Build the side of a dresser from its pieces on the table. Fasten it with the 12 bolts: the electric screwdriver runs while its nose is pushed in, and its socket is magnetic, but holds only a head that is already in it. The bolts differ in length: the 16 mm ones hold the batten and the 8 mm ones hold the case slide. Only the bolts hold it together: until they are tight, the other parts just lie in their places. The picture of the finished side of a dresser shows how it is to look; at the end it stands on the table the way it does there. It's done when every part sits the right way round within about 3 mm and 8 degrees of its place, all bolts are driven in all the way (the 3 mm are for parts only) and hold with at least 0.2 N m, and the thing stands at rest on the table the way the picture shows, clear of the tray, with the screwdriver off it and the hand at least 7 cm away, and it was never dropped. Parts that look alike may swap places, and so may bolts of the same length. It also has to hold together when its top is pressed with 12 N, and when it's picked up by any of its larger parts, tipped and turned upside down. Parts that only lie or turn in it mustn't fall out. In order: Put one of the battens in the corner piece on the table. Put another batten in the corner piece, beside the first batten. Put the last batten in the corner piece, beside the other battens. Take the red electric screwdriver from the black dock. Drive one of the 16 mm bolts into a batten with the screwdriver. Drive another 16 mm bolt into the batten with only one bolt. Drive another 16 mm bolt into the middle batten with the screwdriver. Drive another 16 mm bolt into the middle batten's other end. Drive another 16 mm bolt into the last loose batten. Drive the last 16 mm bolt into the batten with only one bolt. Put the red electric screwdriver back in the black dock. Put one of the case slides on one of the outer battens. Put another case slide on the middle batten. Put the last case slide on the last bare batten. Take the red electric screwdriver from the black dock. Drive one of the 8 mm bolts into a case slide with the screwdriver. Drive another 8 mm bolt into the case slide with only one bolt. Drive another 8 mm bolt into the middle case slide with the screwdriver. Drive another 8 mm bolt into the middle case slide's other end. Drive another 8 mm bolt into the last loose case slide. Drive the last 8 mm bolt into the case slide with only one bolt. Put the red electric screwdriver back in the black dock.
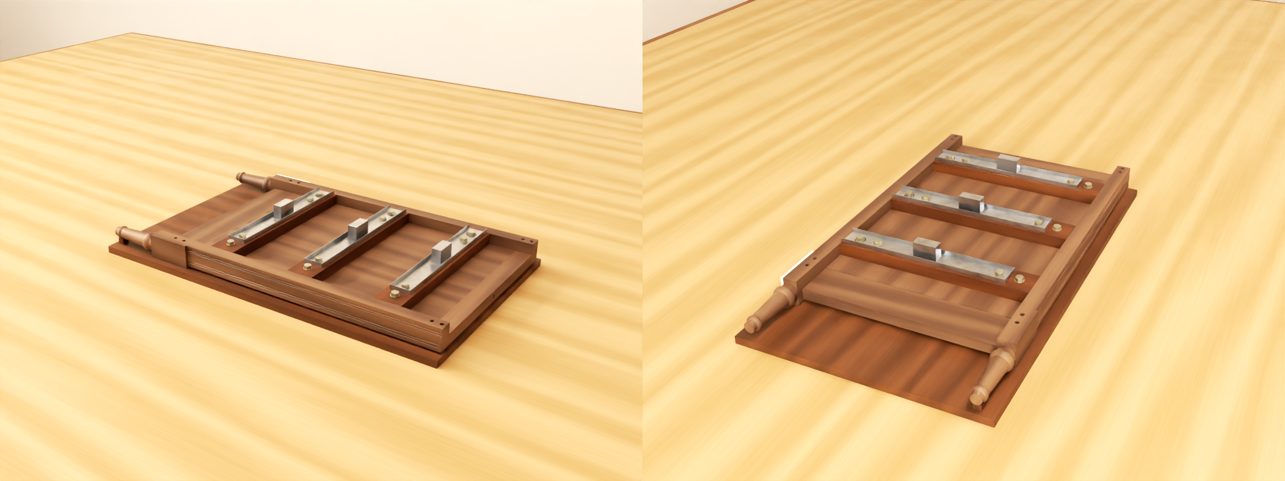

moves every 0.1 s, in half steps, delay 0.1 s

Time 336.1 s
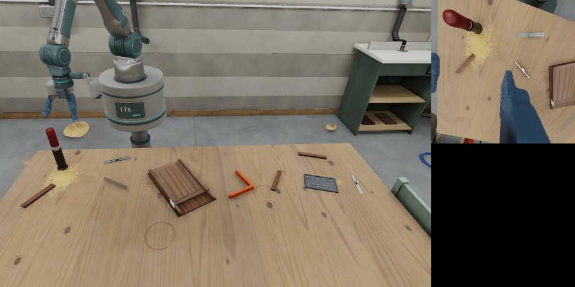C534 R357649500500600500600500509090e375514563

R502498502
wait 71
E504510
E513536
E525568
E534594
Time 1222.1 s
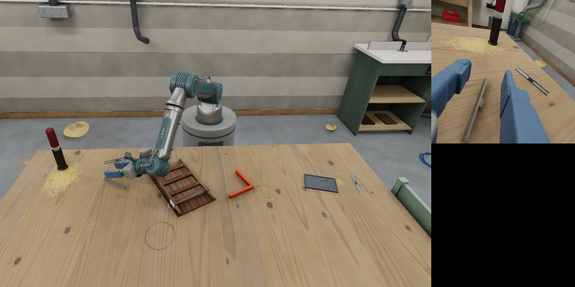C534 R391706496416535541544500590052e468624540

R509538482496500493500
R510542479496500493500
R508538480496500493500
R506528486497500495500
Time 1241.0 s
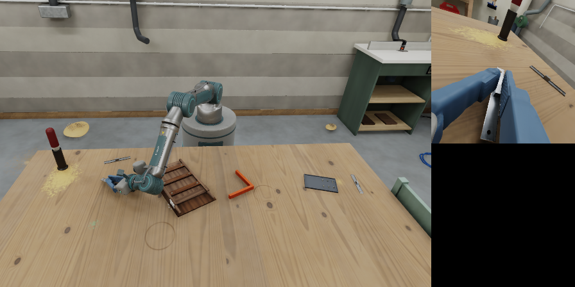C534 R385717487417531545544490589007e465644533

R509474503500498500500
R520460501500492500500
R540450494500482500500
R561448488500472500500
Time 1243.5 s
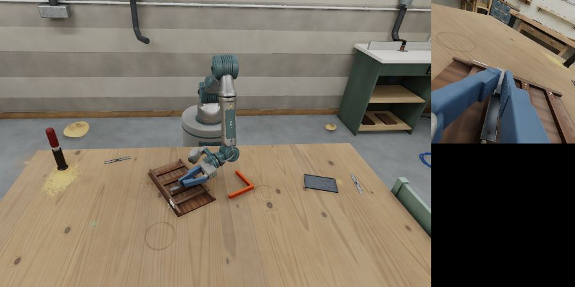C534 R466710475418530451446490583007e511606549

hold
R500498503500498500500
hold
hold
hold
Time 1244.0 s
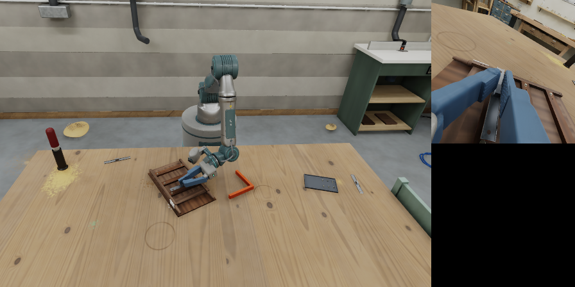C534 R466710475419530450445490583007e511606549

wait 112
R497500500
R495504497499500498500
R492508493500502497500
R493508495
R496508498
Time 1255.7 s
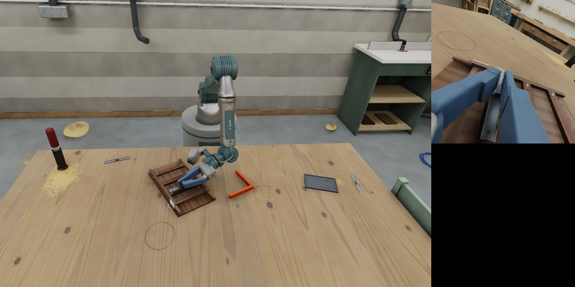C534 R465712474419531451446490583007e510607548

R497506500
hold
hold
hold
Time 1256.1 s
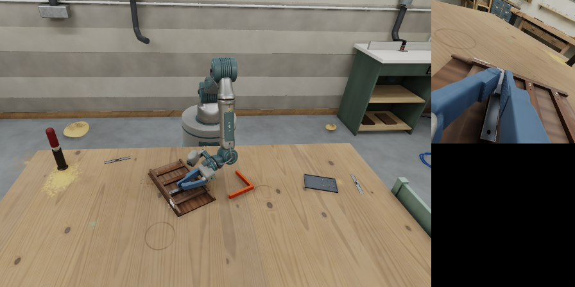C534 R464713474419531451446490583007e510608547

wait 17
R500498503
R500500503
R500502503500498500500
R500502503
R498502504
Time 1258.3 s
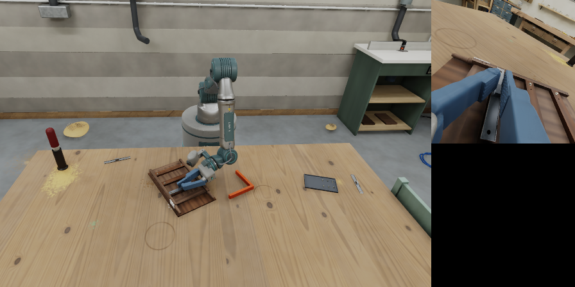C534 R464714474419531450445490583007e510608547

R501502504
R501504504
hold
hold
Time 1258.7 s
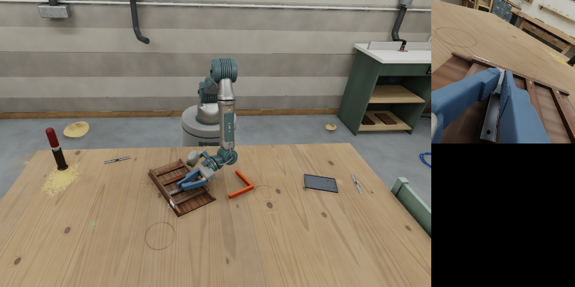C534 R465714474419531450445490583007e510609546

hold
hold
hold
hold
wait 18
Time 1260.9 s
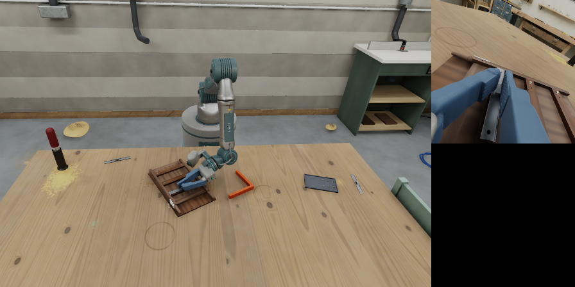C534 R465714474419531450445490583007e510609546

hold
hold
hold
hold
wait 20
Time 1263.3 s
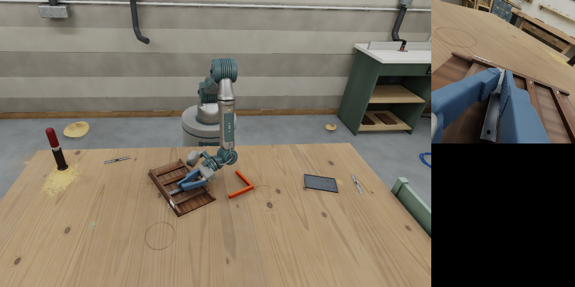C534 R465714474419531450445490583007e510609546

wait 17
R498500501
hold
hold
hold
hold
hold
hold
hold
hold
hold
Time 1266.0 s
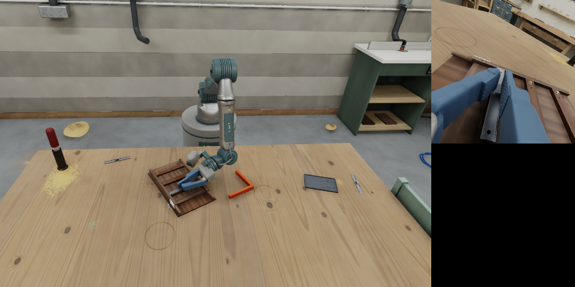C534 R465714474419531450445490583007e510609546

hold
hold
hold
hold
hold
hold
hold
hold
hold
hold
hold
hold
R498498501
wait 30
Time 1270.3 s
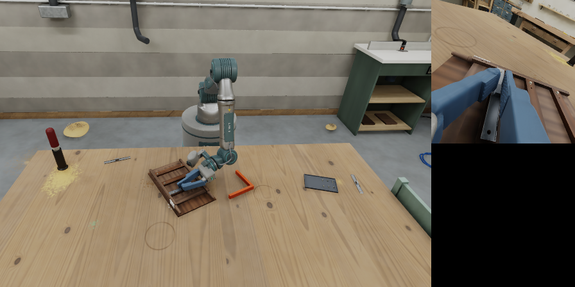C534 R464714474419531450445490583007e510609546

hold
hold
hold
R501500502
hold
hold
hold
hold
hold
hold
hold
hold
hold
hold
hold
hold
hold
hold
hold
hold
hold
hold
hold
hold
hold
hold
hold
hold
hold
hold
hold
hold
hold
hold
hold
hold
hold
hold
hold
hold
hold
hold
hold
hold
hold
hold
hold
hold
hold
hold
hold
hold
hold
hold
hold
hold
hold
hold
hold
hold
R498498501
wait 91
R501500502500500500519
hold
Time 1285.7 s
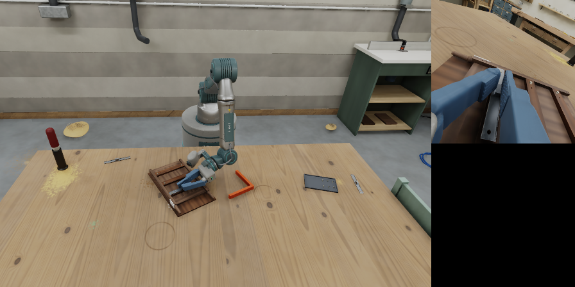C534 R465715474419531450445490583007e510609546

hold
R498498501
hold
hold
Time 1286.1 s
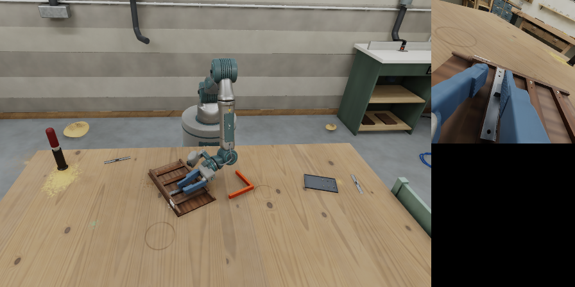C534 R465715474419531450445490583026e510609546

R500496503
R500494503
R498492504
R498490504
R498488504
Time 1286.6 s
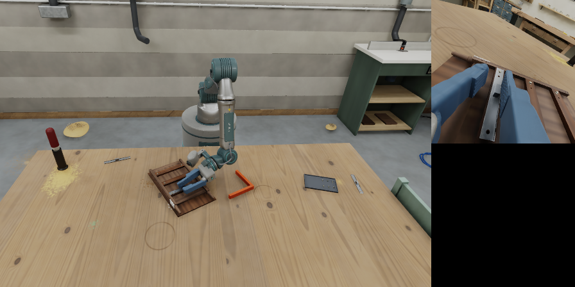C534 R464714474419531450445490583026e510608547

R500486503
R500486503
R500490503
R500494503
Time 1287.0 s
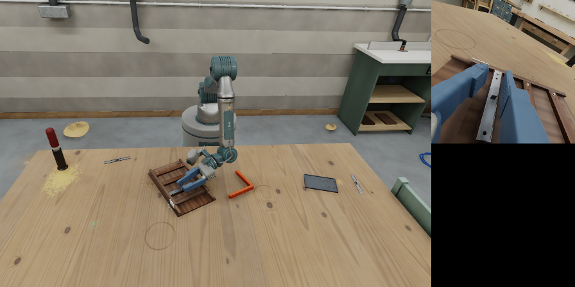C534 R464712475419531450445490583026e510606548

hold
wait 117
R508494501
R525486503499496498500
R548482505499492498506
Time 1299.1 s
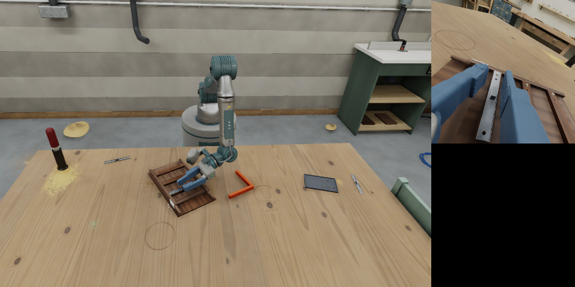C534 R465711475419531450445490583026e511605549

R566482508499486498500
R583488510500484500500
R598490512499482498500
R608492513499482498500
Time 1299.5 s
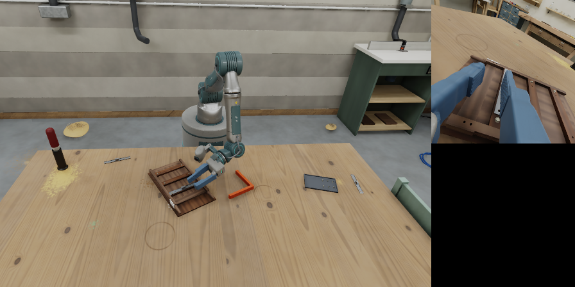C534 R478708476424531443438491578031e516603553

R607492513499482498500
R607492513499482498500
R611492511499484498500
R614494512499484498500
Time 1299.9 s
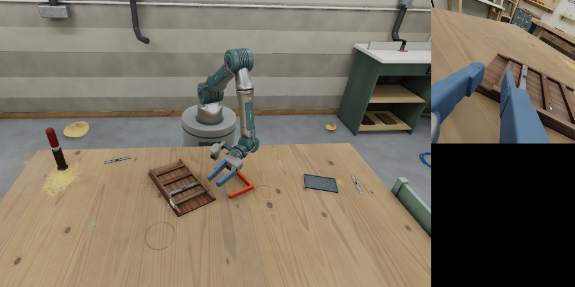C534 R501707478432531433428492569032e527601559

R614496511499484498500
R611496513499484498500
R610496513501482497500
R609498514501482497500
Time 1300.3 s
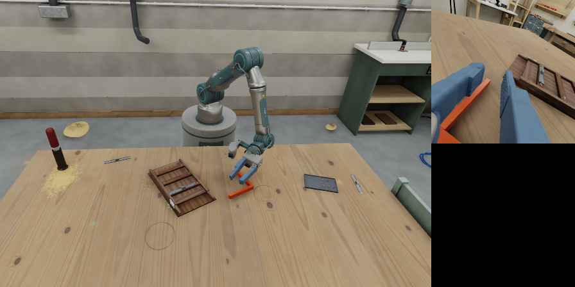C534 R528706481442531425420493560032e541602566

R610498516499484498500
R611500515499484498500
R613496513501484497500
R611496511501484497500
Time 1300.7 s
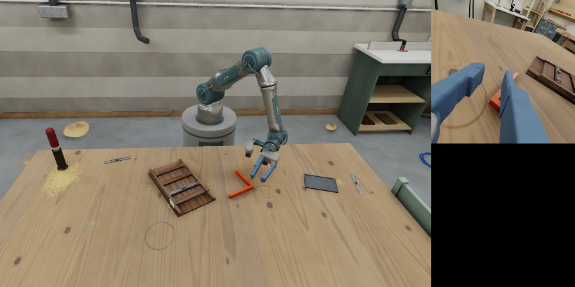C534 R552707484451532419413494550032e551604572

R611496514499484496500
R610496514499484496500
R611496513501482497500
R610498512501482497500
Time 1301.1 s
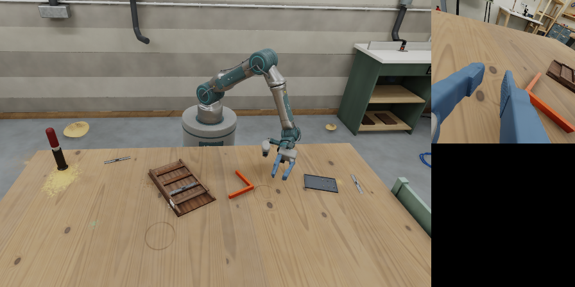C534 R575706486461533414408496540032e559608577

R612500515499482496500
R612500517499484496500
R611498516500484498500
R612496513501482498500
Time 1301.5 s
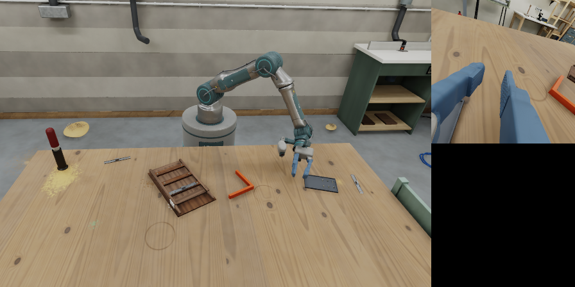C534 R596707489470533411405497530032e565612580

R613498513501480496500
R612498513501480496500
R611496512500482498500
R605494511500482498500
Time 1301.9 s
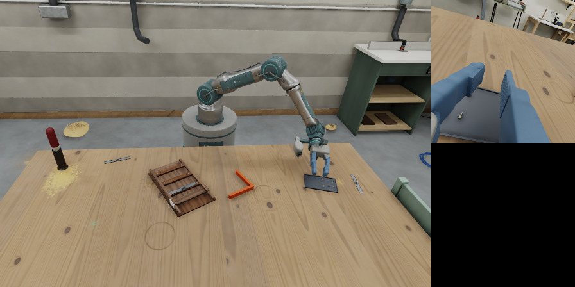C534 R624707492484535408401499517032e574620585

R594494511500484496500
R577494511500486496500
R559498509
R535496505
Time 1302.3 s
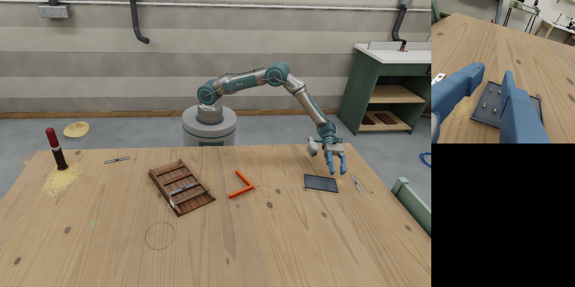C534 R643707494493535407400500507032e579627587

R514496503
hold
hold
hold
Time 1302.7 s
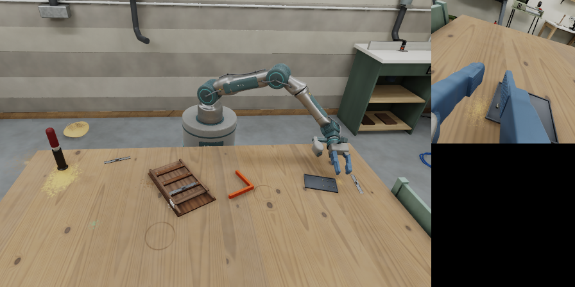C534 R646707494494535407400500507032e580628588

hold
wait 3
B501506500
B502520500
B503536500
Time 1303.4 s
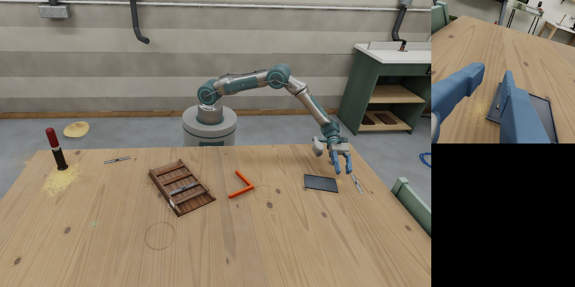C534 R647706494494535406400501506032e581628587

B504545500
B504546500
B503538500
B502524500
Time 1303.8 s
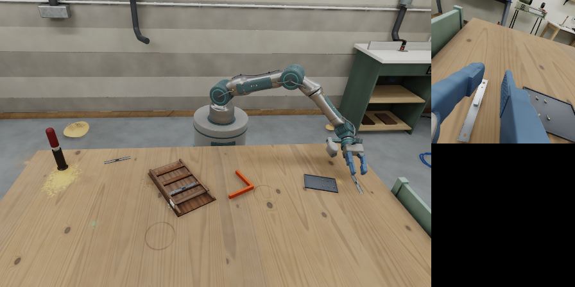C534 R668707494494535406400500506032e601628588

hold
hold
hold
hold
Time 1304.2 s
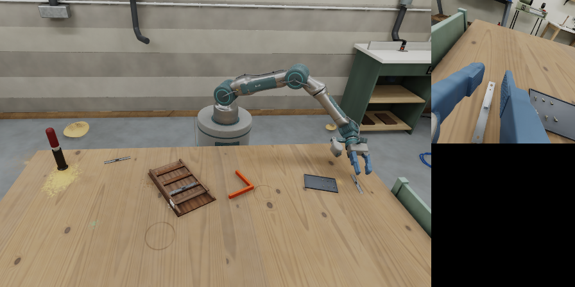C534 R669706494494535407400500506032e603628588

hold
hold
hold
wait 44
R498498502500500500490
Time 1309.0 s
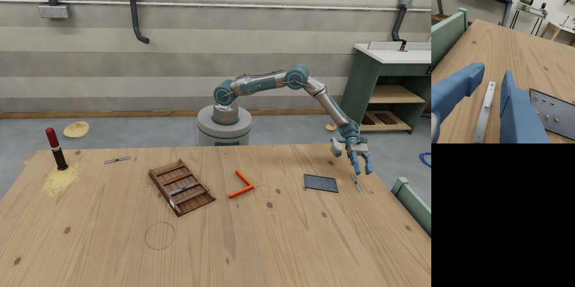C534 R669707494494535407400500506032e603628588

R502510500498500504500
R504528500497500508500
R506538500496500508500
R504532498498500508500
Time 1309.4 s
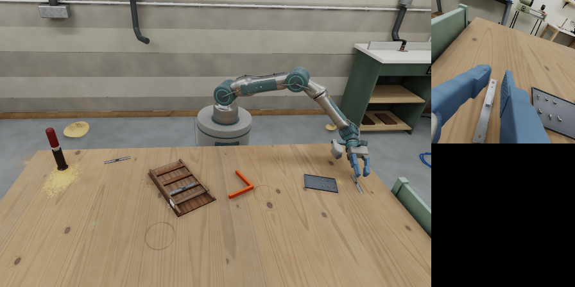C534 R671712494492533406400496507022e606634587

R502524498498500508500
R502518500497498506500
R502514502499498504500
R500508500500500502500
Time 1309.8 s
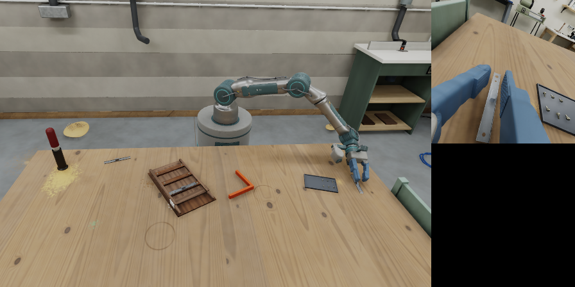C534 R671717494492532406401491506022e607639587

R498508500
R498508500
R498506502
R498506502
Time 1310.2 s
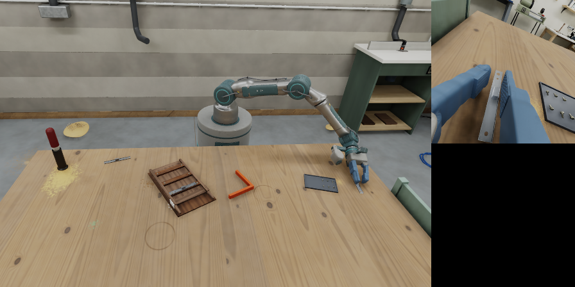C534 R672719493491532406401491506022e608641586

hold
hold
hold
hold
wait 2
